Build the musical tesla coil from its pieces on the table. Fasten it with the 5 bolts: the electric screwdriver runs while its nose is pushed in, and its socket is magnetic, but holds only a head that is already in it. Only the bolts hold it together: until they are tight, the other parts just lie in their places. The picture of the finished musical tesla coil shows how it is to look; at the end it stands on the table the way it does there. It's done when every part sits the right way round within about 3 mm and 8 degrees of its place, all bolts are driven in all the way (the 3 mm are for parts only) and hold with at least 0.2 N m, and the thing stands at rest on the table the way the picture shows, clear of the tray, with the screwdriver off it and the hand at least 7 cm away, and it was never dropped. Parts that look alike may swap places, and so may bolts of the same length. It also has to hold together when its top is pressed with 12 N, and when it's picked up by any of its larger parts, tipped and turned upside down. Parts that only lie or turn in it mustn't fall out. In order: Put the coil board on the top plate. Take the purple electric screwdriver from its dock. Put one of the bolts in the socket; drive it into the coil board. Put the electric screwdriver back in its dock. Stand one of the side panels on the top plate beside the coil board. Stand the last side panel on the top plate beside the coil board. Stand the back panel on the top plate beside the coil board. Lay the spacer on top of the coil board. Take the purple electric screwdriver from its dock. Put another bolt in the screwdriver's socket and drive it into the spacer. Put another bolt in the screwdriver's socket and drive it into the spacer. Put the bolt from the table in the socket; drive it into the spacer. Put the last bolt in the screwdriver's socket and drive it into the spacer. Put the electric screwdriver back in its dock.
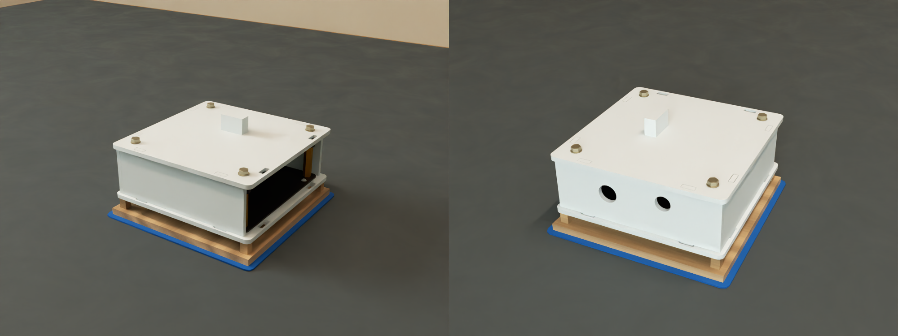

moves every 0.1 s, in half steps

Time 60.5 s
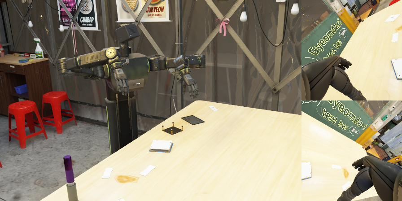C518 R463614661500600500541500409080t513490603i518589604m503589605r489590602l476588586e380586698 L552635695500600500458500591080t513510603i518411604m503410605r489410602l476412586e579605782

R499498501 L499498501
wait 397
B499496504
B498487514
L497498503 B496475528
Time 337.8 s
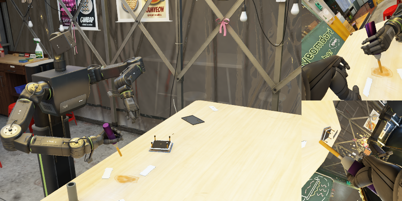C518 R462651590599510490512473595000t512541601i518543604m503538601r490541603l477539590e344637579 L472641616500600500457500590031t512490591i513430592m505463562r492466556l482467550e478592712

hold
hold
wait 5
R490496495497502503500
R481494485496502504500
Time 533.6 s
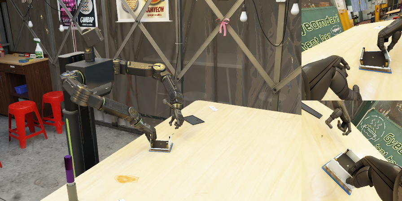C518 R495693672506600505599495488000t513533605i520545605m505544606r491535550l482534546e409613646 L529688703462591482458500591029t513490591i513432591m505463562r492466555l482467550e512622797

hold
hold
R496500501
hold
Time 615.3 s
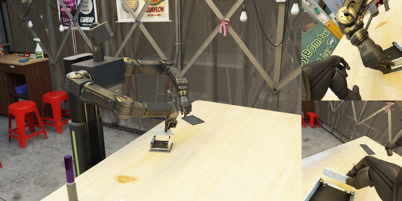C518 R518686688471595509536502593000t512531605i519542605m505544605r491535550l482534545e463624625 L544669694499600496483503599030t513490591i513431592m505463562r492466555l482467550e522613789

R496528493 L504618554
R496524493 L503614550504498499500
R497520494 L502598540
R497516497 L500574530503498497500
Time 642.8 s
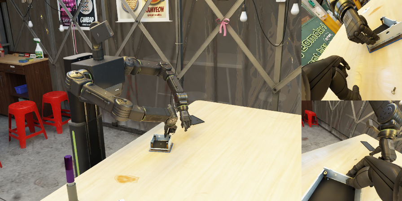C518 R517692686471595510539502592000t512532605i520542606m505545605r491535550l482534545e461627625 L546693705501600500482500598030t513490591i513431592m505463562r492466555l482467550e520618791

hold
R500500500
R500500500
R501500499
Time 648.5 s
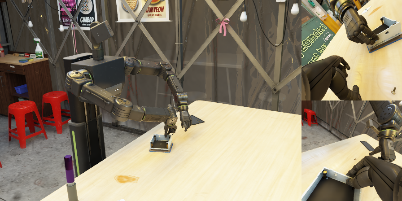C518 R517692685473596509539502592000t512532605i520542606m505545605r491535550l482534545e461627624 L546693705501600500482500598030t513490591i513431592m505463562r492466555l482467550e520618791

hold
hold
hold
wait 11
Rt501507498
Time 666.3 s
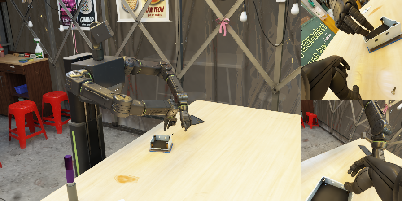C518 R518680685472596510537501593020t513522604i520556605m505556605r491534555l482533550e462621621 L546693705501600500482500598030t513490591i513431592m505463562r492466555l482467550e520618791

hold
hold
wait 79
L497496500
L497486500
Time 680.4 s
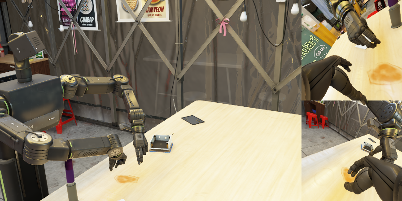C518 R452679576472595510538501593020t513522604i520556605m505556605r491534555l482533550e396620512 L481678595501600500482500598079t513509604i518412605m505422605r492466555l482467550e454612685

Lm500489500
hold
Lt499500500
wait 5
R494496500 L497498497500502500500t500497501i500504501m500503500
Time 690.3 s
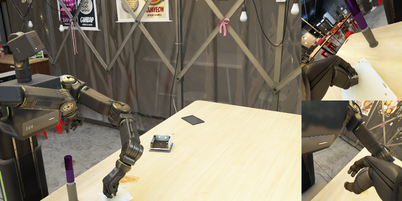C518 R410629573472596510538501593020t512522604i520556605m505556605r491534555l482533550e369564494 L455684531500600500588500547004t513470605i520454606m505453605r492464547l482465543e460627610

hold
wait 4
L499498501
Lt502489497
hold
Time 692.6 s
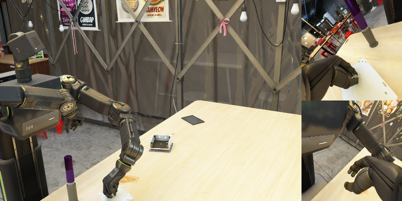C518 R410629573472596510538501593020t512522604i520556605m505556605r491534555l482533550e369564494 L455684531500600500588500547004t513470605i520454606m505453605r492464547l482465543e460627610

B495514500
B492526500
B488536500
Lt502489496 B484545500
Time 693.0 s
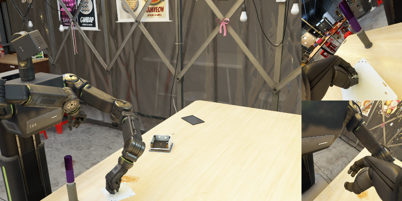C518 R413629582472596511538501593020t512522604i520556605m505556605r491534555l482533550e372564504 L458684541500600501588500547004t513470605i520454606m505453605r492464547l482465543e463627621

B481553500
B480558500
B479561500
B479562500
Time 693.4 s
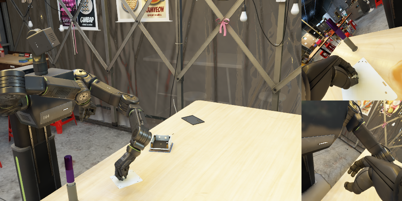C518 R420629608472596510538501593020t512522604i520556605m505556605r491534555l482533550e379564528 L465684566500600500588500547003t513470605i520454606m505453605r492464547l482465543e469627645

B479560500
B480556500
B483551500
B486543500
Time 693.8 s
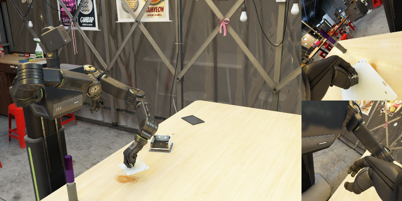C518 R427629633472596510538501593020t512522604i520556605m505556605r491534555l482533550e386564553 L472684591500600500588500547003t513470605i520454606m505453605r492464547l482465543e477627670

B489532500
B492521500
Lt501490497 B496510500
hold
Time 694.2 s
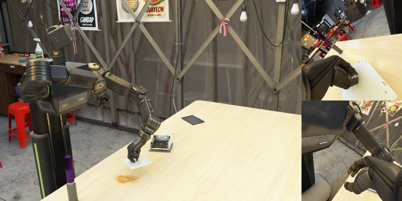C518 R430629643472596510538501593020t512522604i520556605m505556605r491534555l482533550e389564563 L475684602500600500588500547003t513470605i520454606m505453605r492464547l482465543e479627680

hold
hold
hold
hold
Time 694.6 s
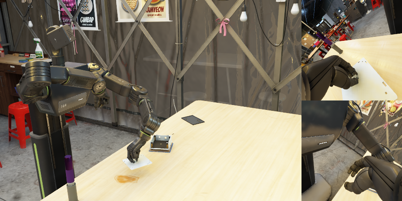C518 R430629642472596510538501593020t512522604i520556605m505556605r491534555l482533550e389564563 L475684601500600500588500547004t513470605i520454606m505453605r492464547l482465543e479627680

R497498503
hold
hold
hold
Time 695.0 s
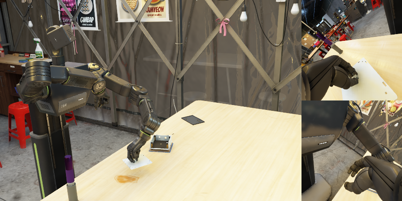C518 R430629642472596510538501593020t512522604i520556605m505556605r491534555l482533550e389564563 L475684601500600500588500547004t513470605i520454606m505453605r492464547l482465543e479627680

hold
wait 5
L500498508500494500500
L504496519500488500500
L512494533500476500500
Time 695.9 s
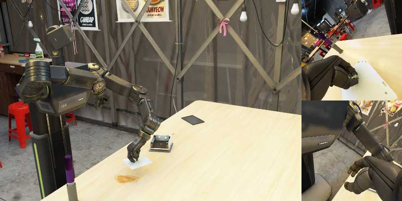C518 R430629642472596510538501593020t512522604i520556605m505556605r491534555l482533550e389564563 L475684602500600500587500550004t513470605i520454606m505453605r492464547l482465543e480627682

L518494546500466500500
L522492556499458501500
L523490563499452501500
L526490566499450501500
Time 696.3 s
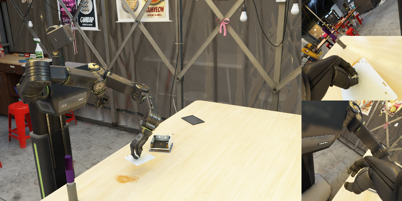C518 R430629643472596510538501593020t512522604i520556605m505556605r491534555l482533550e389564563 L479683609500600500575500566004t513470605i520454606m505453605r492464547l482465543e484627695

L525490567499448501500
L526490566499450501500e510484595
L526490566501450501500
L526490566501450501500
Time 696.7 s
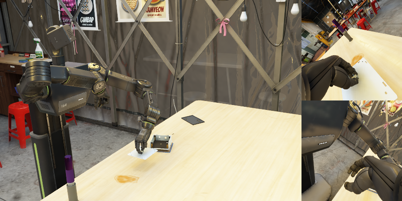C518 R430629643472596510538501593020t512522604i520556605m505556605r491534555l482533550e389564563 L483682620500600499553501585004t513470605i520454606m505453605r492464547l482465543e486625710

L525490565501448501500
L523492563499448501500t501489496
L522492562499450501500
L522492562499450501500
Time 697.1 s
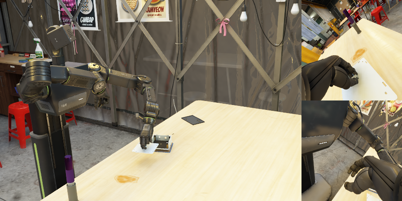C518 R430629643472596510538501593020t512522604i520556605m505556605r491534555l482533550e389564563 L488680630499600499527501596003t513470605i520454606m505453605r492464547l482465543e485623724

L523492560500450500500
L525490562500448500500
L523490563500448500500
L523490566500450500500
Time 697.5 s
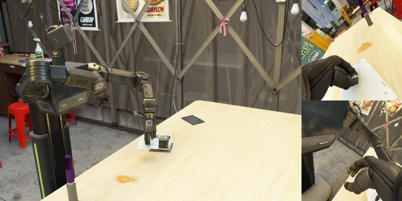C518 R430629643472596510538501593020t512522604i520556605m505556605r491534555l482533550e389564563 L492679640499600499499501600003t513470604i520454606m505453605r492464547l482465543e482620735

L520490566500450500500
L523490566500450500500
L525490565500448500500
L526490563500448500500
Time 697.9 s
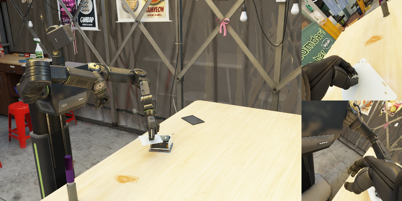C518 R430629643472596510538501593020t512522604i520556605m505556605r491534555l482533550e389564563 L496678650500600498472502596003t513470604i520454606m505453605r492464547l482465543e478617745

L526492563499448501500
L526492563499450501500
L525492565500450500500
L525490565500450500500
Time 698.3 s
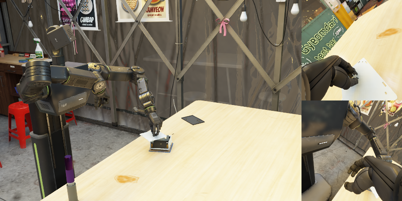C518 R430629643472596510538501593020t512522604i520556605m505556605r491534555l482533550e389564563 L501677660499600497446502584003t513469604i520454606m505453605r492464547l482465543e474615753

L525490565500448500500
L526490563501448501500
L528490565500448500500
L528490565500448500500
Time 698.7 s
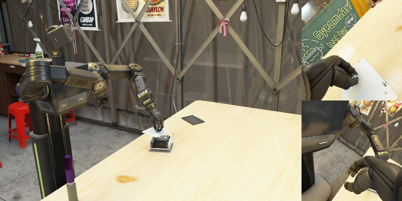C518 R430629643472596510538501593020t512522604i520556605m505556605r491534555l482533550e389564563 L505676670500600497425502566003t513469604i520454606m505453605r492464547l482465543e471611758

L525490565500450500500
L523490563500450500500
L523490563501450501500
L522492562501450501500
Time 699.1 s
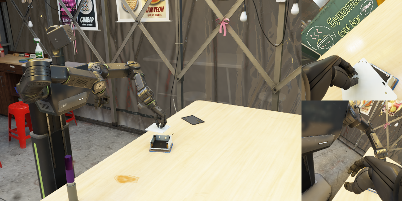C518 R430629643472596510538501593020t512522604i520556605m505556605r491534555l482533550e389564563 L510674681500600497410501543003t513469604i520454606m505453605r492464547l482465543e468608762

L522492559501452499500
L517492547501462499500
L513494534501472499500
L505496520
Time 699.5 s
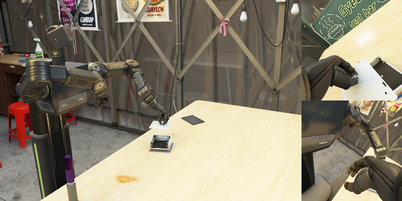C518 R430629643472596510538501593020t512522604i520556605m505556605r491534555l482533550e389564563 L513674688501600497403501523003t513469604i520454606m505453605r492464547l482465543e466606764

hold
hold
hold
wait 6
Lt502490497
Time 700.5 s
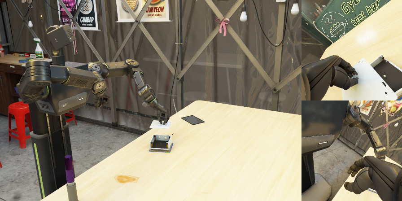C518 R430629643472596510538501593020t512522604i520556605m505556605r491534555l482533550e389564563 L514673690501600497402501518003t513469604i520454606m505453605r492464547l482465543e466606764

hold
hold
Lt501490497
hold
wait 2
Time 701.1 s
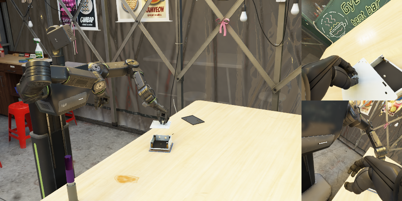C518 R430629643472596510538501593020t512522604i520556605m505556605r491534555l482533550e389564563 L514673690501600497402501518004t513470605i520454606m505453605r492464547l482465543e466606764

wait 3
L497500494497500500500
L498504486
L497510470493500501500
L494516456490502501500
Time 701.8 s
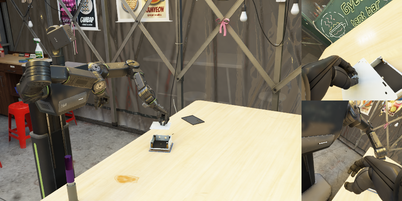C518 R430629643472596510538501593020t512522604i520556605m505556605r491534555l482533550e389564563 L514675687500600495402501518004t513470605i520454606m505453605r492464547l482465543e467607763

L495522445486502500500
L494526438483502499500e525530468
L494528440483502499500
L495528447
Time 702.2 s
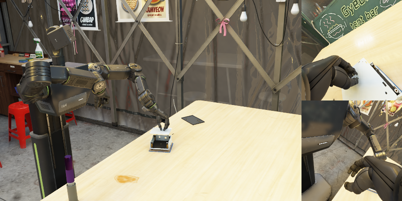C518 R430629643472596510538501593020t512522604i520556605m505556605r491534555l482533550e389564563 L513679678500599487402502519003t513470605i520454606m505453605r492464547l482465543e470612759

L496528463492502500500
L495528477
L496524490
L496518496
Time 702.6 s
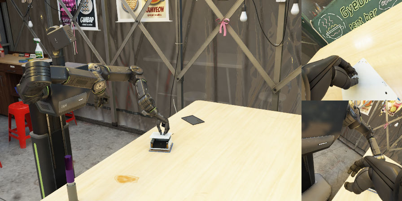C518 R430629643472596510538501593020t512522604i520556605m505556605r491534555l482533550e389565563 L513684674500599484402503520003t513470605i520454606m505453605r492464547l482465543e472615756

hold
hold
hold
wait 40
L497500500
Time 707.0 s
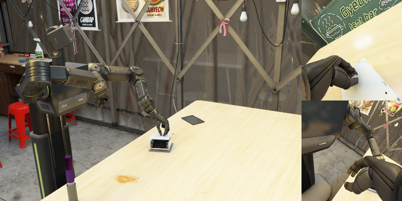C518 R430629643472596510538501593020t512522604i520556605m505556605r491534555l482533550e389565563 L513684674500599484402503520003t513470605i520454606m505453605r492464547l482465543e472616755

L496502498
L497506500499500501500
L499506499
L500506500
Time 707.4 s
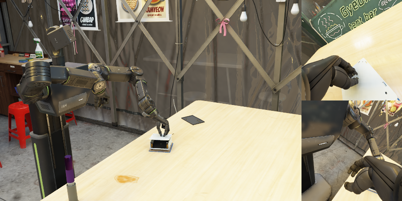C518 R430629643472596510538501593020t512522604i520556605m505556605r491534555l482533550e389565563 L513686674499599483402503520003t513470605i520454606m505453605r492464547l482465543e472616755

L497502500
L494500500
L496498498
L499498499
L499498499
